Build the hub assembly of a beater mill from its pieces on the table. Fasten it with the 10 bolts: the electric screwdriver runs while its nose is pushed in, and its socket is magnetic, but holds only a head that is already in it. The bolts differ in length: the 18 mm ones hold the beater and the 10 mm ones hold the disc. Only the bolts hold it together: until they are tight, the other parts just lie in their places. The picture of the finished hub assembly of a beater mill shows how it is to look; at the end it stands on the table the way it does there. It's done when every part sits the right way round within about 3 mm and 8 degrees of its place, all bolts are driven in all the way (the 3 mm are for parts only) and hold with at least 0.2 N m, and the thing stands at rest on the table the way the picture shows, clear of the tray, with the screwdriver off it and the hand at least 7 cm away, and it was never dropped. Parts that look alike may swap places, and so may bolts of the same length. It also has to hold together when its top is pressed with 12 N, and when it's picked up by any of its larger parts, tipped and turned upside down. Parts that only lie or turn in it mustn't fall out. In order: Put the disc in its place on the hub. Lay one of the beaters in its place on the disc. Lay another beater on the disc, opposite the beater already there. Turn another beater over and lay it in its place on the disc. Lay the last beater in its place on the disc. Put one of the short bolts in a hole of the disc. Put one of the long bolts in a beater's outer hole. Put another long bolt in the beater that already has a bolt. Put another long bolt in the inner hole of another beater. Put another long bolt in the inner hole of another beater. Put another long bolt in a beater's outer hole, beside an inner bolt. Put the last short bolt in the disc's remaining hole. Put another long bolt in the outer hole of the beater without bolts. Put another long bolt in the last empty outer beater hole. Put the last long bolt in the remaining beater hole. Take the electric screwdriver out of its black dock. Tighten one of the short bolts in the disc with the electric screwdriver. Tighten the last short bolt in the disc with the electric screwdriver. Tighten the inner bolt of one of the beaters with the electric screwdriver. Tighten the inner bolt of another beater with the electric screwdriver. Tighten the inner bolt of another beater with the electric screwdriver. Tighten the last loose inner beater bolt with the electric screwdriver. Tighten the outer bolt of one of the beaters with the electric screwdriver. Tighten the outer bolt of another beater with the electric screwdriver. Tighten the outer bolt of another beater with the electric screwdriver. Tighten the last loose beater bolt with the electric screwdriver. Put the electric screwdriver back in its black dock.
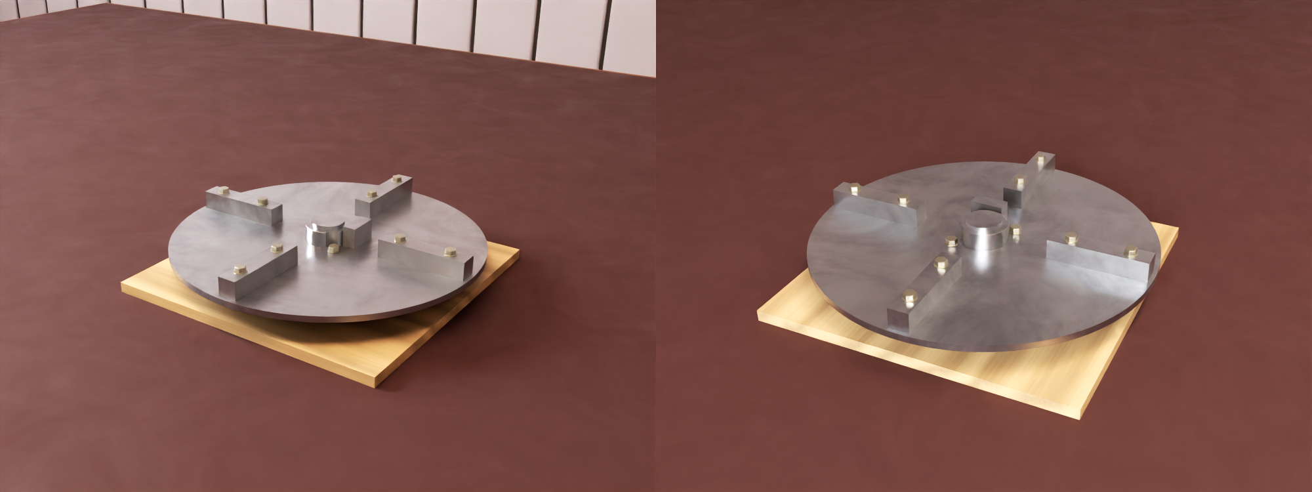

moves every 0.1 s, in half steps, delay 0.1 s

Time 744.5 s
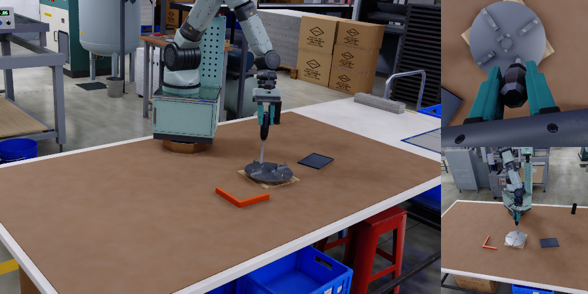C520 R553633687504596472401500485029e504510710

hold
R498506500
hold
hold
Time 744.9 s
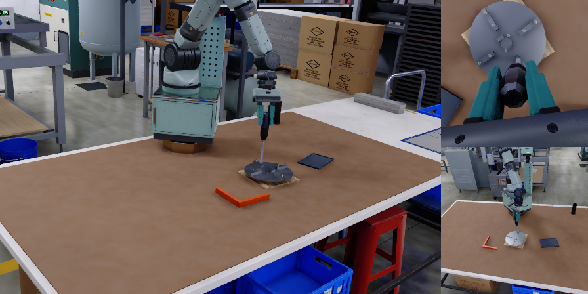C520 R553633687504596472401500485029e504510710

R500506498
hold
hold
hold
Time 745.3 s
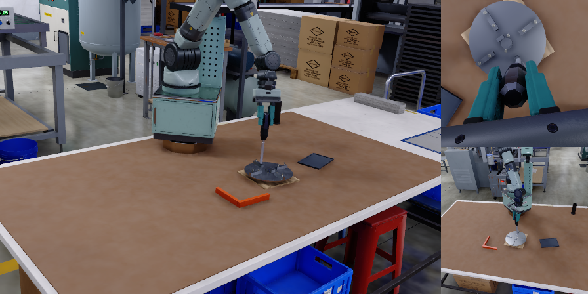C520 R553633687504596473401500485029e504510710

R498506500
hold
hold
hold
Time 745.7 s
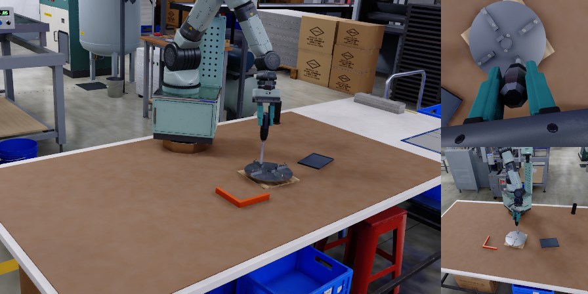C520 R553634687504596472401500484029e504510710

hold
R500506500
hold
hold
